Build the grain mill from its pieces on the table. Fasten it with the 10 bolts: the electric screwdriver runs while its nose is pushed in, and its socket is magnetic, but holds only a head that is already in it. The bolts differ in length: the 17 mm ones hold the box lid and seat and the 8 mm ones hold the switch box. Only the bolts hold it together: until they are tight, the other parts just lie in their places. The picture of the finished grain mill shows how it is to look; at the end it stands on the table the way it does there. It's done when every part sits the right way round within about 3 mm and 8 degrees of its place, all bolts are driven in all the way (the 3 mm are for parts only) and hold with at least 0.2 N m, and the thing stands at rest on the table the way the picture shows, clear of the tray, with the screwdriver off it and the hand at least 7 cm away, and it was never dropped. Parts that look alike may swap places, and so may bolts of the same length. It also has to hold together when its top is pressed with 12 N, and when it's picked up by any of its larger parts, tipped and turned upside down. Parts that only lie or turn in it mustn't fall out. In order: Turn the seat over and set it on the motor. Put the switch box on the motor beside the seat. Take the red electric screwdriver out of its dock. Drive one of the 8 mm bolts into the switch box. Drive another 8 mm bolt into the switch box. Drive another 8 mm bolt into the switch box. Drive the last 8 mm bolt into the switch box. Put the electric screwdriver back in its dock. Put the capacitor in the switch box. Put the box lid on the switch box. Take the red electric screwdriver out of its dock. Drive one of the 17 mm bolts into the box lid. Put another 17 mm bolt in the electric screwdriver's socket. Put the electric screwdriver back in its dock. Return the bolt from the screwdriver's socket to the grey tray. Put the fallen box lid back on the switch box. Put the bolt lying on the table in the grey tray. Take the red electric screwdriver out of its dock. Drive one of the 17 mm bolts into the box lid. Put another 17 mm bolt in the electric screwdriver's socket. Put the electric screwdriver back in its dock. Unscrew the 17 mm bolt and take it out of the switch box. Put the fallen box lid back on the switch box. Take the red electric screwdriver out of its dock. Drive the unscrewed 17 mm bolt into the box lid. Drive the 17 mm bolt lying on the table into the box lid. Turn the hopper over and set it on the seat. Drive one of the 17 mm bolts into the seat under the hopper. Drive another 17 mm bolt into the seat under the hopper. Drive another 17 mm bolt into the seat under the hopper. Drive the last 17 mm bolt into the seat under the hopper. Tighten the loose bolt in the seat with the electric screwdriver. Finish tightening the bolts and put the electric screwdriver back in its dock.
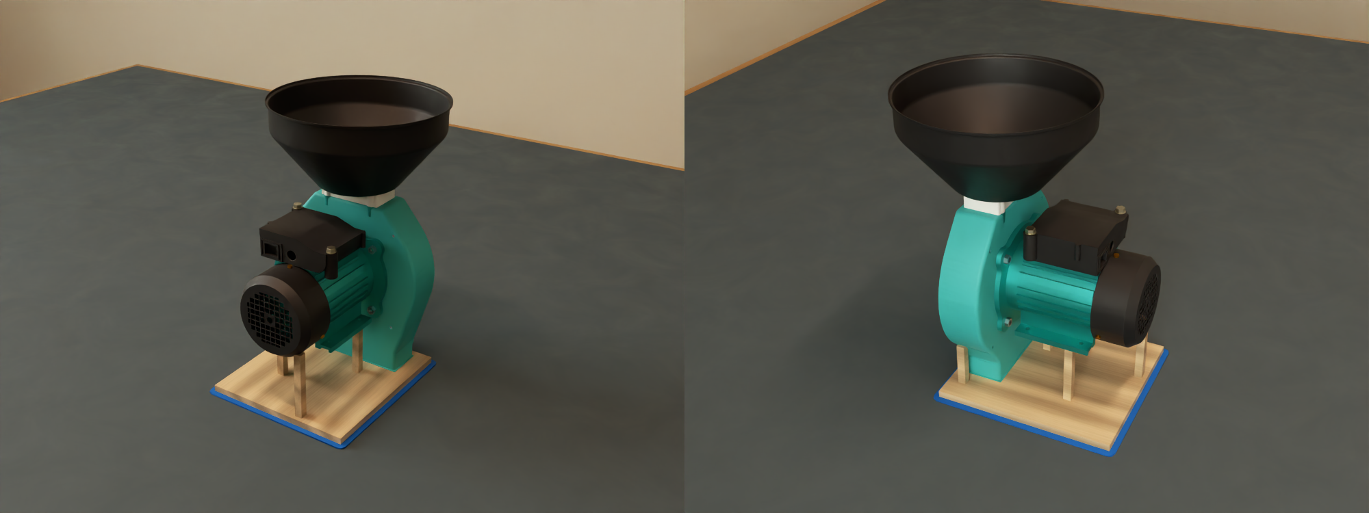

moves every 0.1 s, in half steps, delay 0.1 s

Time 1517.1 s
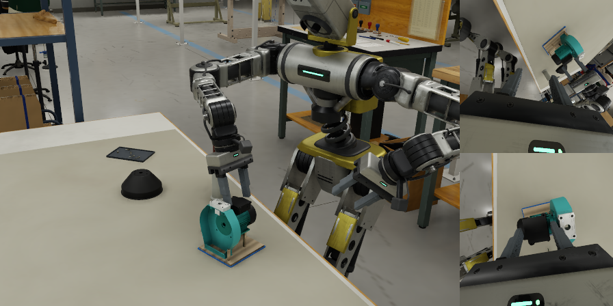C522 R506647533519596482430500428056e482591615 L566634509446571545419442494056e655595526

R495462505
R496466504
R496476504
R498488502
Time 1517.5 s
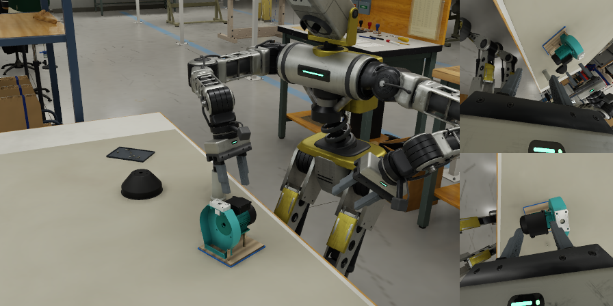C522 R505639534519596482430500428056e481588616 L566634509446571545419442494056e655595526

R500496500
hold
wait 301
R500504500
R500510500
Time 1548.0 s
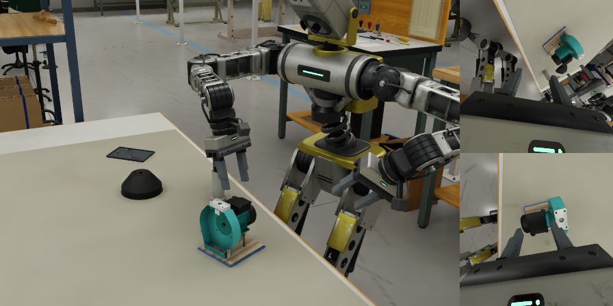C522 R505638535519596482430500428056e481587616 L566634509446571545419442494056e655595526

R500520500500500498500
R500528498
R502532498498500498500
R504532496498500498500
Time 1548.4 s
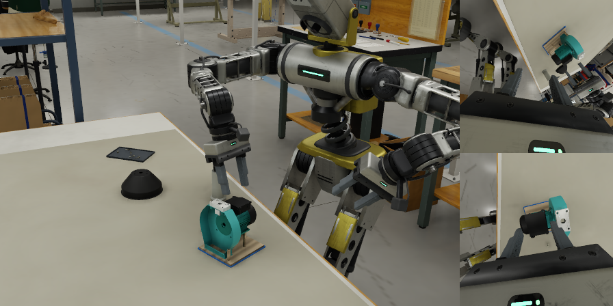C522 R505643534520596481430501428056e481591616 L566634509446571545419442494056e655595527

R504526496
R504522496
R504516498
R502510498
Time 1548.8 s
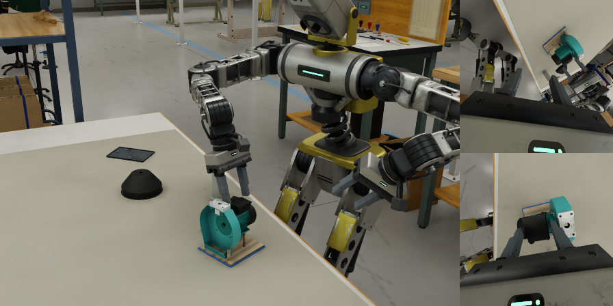C522 R506648533521596481430501428056e482593615 L566634509446571545419442494056e655595526

R502508498
hold
R500502500
hold
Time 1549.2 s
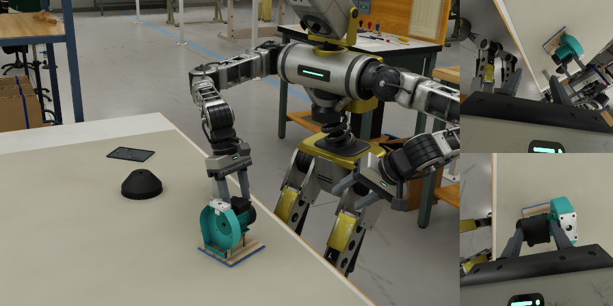C522 R506650533521596481430501428056e482594615 L566634509446571545419442494056e655595526

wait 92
R500500500500500498497
R500500500500500498496
hold
R500500500500500500497
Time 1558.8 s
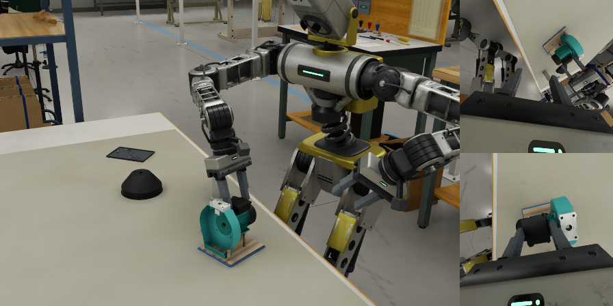C522 R506650533522596481430501428052e482595615 L566634509446571545419442494056e655595526

hold
R500500500500500502497
hold
R500500498500500500500
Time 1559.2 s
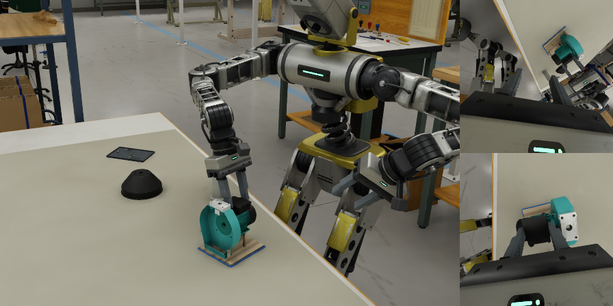C522 R506650533521596481430501428047e482594615 L566634510446571545419442494056e655595527

hold
hold
hold
hold
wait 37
